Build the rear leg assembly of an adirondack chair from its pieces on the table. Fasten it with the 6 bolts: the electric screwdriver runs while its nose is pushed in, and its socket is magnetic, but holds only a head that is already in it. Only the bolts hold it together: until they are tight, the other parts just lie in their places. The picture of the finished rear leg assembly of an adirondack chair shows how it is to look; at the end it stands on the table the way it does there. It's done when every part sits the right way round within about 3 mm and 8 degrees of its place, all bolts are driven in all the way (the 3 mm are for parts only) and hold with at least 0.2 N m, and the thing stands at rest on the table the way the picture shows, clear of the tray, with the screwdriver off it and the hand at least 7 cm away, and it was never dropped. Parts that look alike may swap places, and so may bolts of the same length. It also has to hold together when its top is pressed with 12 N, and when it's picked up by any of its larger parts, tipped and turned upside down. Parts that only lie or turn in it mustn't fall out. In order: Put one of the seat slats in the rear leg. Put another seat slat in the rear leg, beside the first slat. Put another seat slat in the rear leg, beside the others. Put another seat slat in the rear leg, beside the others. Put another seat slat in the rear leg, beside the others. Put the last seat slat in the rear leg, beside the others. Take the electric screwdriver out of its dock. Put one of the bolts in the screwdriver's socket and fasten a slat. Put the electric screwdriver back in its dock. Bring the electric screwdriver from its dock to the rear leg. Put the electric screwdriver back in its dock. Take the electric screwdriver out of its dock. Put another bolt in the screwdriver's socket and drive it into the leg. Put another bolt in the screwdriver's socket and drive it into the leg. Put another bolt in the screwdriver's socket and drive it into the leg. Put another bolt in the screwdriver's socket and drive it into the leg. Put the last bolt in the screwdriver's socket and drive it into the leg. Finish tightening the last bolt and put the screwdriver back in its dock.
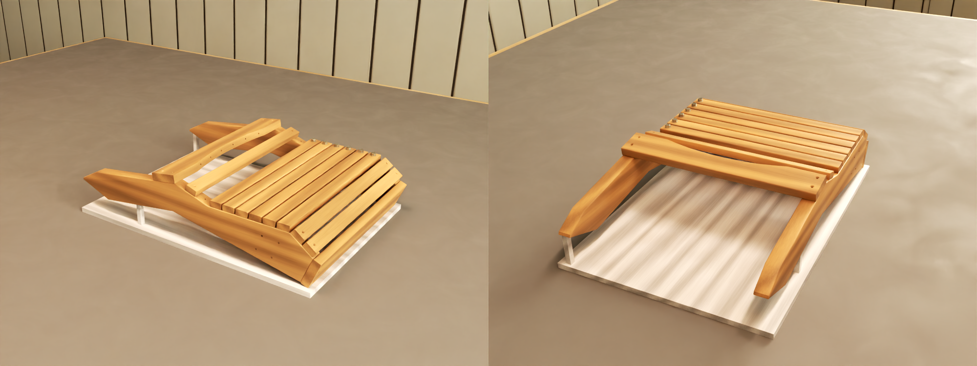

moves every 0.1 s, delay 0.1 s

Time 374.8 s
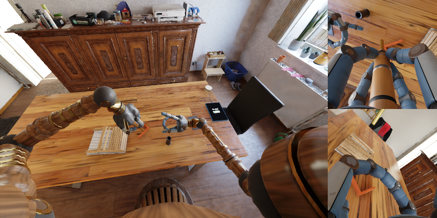C552 R498684361400501499499498600000t500494662i632500669m500507662r369500668e608667266 L460651339523596512465520408023t500522678i523499679m499480679r480499679e354614289

Lt497480488
R500499499 Lt497480488
L502498500t497480488r529497482
L507498503t497480488
L515498507t497480488r530497481e510496519
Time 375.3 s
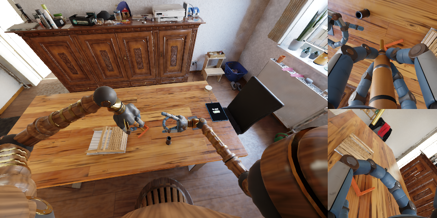C552 R498684361400501499499498600000t500494662i632500669m500507662r369500668e608667266 L461651340523596513465520408023t500522678i523499679m499480679r480499679e355614291

L525498513t497480488
L533498518t497480488
L538498520t497480488
L537499518t497480488r529497482
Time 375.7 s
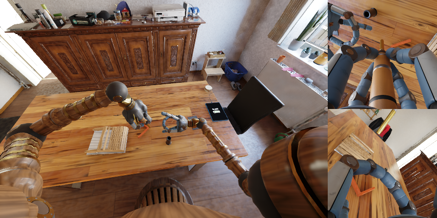C552 R498684361400501499499498600000t500494662i632500669m500507662r369500668e608667266 L472650347523597512465520408023t500522678i523499679m499480679r480499679e362612301

L532499514t497480488e526495528
L527499511t497480488
L521498509t497480488r530497481
L516499508t497480488
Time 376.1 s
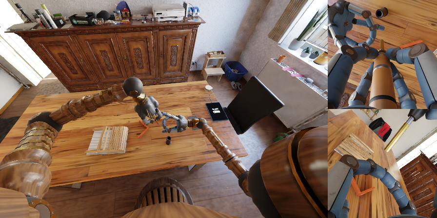C552 R498684360400501499499498600000t500494662i632500669m500507662r369500668e607667266 L486651353523597512465519408023t500522678i523499679m499480679r480499679e373610315

L511498505t497480488
L507498502t497480488r529497482
L503498500t497480488
Lt497480488
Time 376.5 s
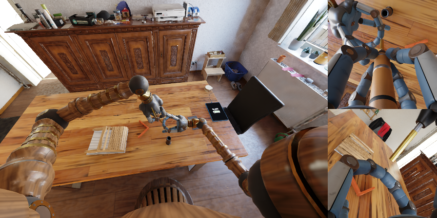C552 R498684360400501499499498600000t500494662i632500669m500507662r369500668e607667266 L491650356523597512465520408023t500522678i523499679m499480679r480499679e379610319

Lt497480488r530497481
Lt497480488
Lt497480488m500530481
Lt497480488r529497482
Lt497480488
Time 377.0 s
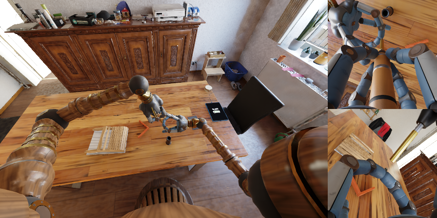C552 R498684360400501499499498600000t500494662i632500669m500507662r369500668e608667266 L491650356523596512465520408023t500522678i523499679m499480679r480499679e379610319

Lt497480488
Lt497480488
Lt497480488
Lt497480488
Lt497480488
Lt497480488
Lt497480488
Lt497480488
Lt497480488
Lt497480488
Lt497480488
Lt497480488
Lt497480488
Lt497480488
Lt497480488
Lt497480488m501530481
Lt497480488
Lt497480488
Lt497480488
Lt497480488i467497478
Lt497480488
Lt497480488
Lt497480488
Lt497480488
Lt497480488
Lt497480488
Lt497480488r529496482
R499498498500500499500e503496504 Lt497480488i467498478
R499496497501500498500 Lt497480488
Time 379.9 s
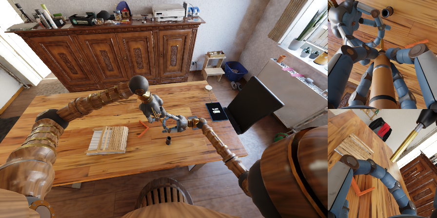C552 R498684360400501499499498600000t500494662i632500669m500507662r369500668e608667266 L491650356523596512465520408023t500522678i523499679m499479679r480499679e379610319

R498493496502500497500 Lt497480488
R497492496 Lt497480488
R497493497501500498500 Lt497480488
R498495498 Lt497480488
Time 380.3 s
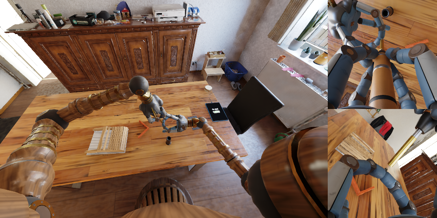C552 R497682360400504499499496600000t500494662i632500669m500507662r369500668e610666266 L491651356523596512465520408023t500522678i523499679m499479679r480499679e379611319

R499496499 Lt497480488
R499497498 Lt497480488
R499497498 Lt497480488
R499497498 Lt497480488
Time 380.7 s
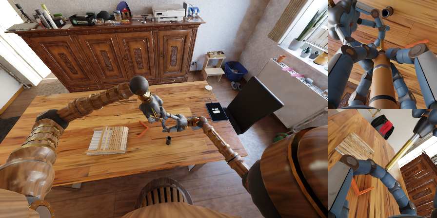C552 R497681359400505499499496600000t500494662i632500669m500507662r369500668e611665266 L491651356523596512465520408023t500522678i523499679m499479679r480499679e379611318

R499497498m500498499 Lt497480488
R499497498 Lt497480488
Lt497480488
Lt497480488
